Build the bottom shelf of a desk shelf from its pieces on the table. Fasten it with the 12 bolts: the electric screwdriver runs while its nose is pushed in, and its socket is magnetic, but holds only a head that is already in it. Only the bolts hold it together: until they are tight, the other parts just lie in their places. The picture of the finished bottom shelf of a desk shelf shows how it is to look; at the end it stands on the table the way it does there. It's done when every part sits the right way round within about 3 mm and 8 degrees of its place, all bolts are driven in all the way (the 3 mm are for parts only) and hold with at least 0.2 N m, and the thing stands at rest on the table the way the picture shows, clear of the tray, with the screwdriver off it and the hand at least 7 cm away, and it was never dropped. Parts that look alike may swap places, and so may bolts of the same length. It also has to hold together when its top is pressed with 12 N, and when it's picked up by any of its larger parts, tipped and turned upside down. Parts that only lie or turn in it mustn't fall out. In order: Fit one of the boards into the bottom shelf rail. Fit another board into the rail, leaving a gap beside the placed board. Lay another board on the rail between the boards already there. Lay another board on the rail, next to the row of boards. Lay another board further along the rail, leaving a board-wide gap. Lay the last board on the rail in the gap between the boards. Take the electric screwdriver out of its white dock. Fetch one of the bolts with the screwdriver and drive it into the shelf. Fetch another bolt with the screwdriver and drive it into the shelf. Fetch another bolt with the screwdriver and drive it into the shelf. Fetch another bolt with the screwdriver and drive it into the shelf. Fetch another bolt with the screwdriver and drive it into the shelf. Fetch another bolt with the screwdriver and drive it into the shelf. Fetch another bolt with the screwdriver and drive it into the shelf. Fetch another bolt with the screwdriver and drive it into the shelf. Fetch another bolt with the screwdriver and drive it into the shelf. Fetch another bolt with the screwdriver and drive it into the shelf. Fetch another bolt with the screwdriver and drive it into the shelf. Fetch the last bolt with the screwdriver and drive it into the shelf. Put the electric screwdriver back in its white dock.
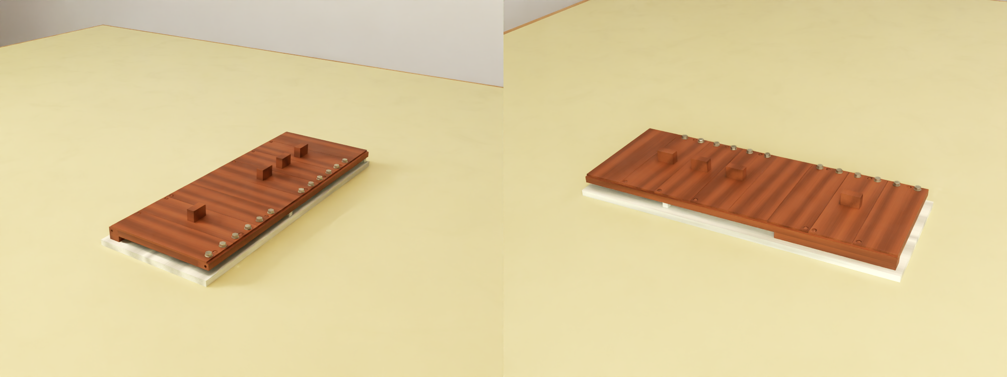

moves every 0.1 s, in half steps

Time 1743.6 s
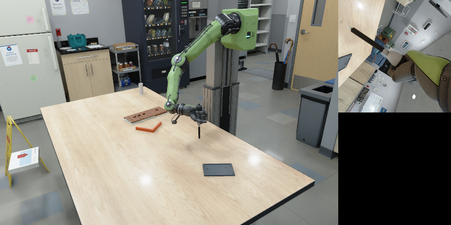C523 R538639557537503407593502537000t535564602i520538568m506537567r491534561e512581639

Ri500507490 B448500500
Rr499510493 B453500500
B459500500
Rm500509491 B465500500
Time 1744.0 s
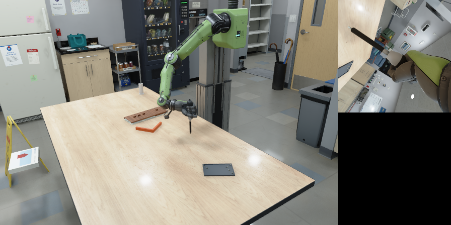C523 R528639572537503407593502537000t535564602i520538568m506537567r491534561e502581656

B471500500
B478500500
Rm499509490 B486500500
B493500500
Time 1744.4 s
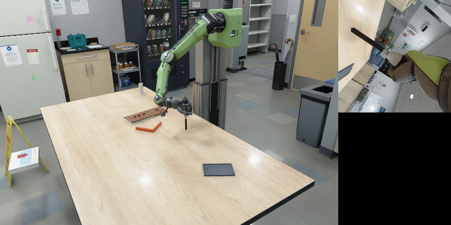C523 R523639582537502407593502537000t535564602i520538568m506537567r491534561e497581664

B498500498
R494502499 B500500490
R479504506500502500500i501507490 B500500479
R464508515500504500500 B500500468
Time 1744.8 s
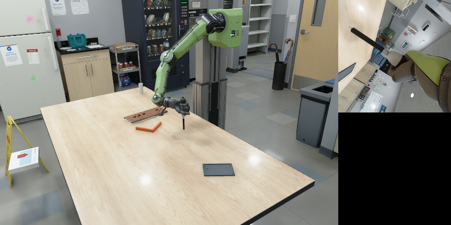C523 R517639585534503406594502534000t535564602i520538568m505537567r491534561e495582667

R456510522500506500500 B500500459
R454510523500506500500 B500500450
R459508522500506500500 B500500442
R463506524500506500500 B500500435
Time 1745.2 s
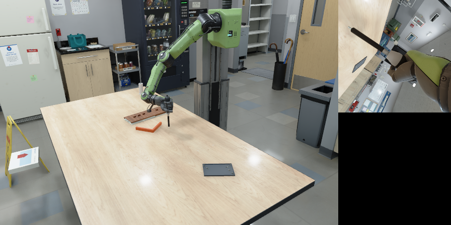C523 R490641602517502401599502517000t535564602i520538568m505537567r491534561e491583680

R467506526499506498500m500509490 B500500429
R471504525499506498500r498509493 B500500424
R477504523500506500500 B500500420
R484502518 B500500417
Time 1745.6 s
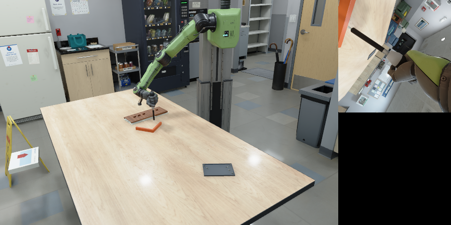C523 R462642632491501400600501491000t535564602i520538568m505537567r490534561e486585701

R489500516500504500500 B500500416
R495500509m501509491 B500500417
Ri502507490r500509492 B500500418
R502500496 B500500421
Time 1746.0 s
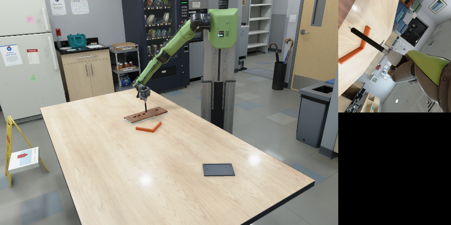C523 R444642668466500406594501466000t535564602i520538568m506537567r490534561e486586726

R505500491502500499500 B500500426
R506498482502498499500r499510493 B500500431
R507496477503496500500 B500500438
R508496471503496500500 B500500446
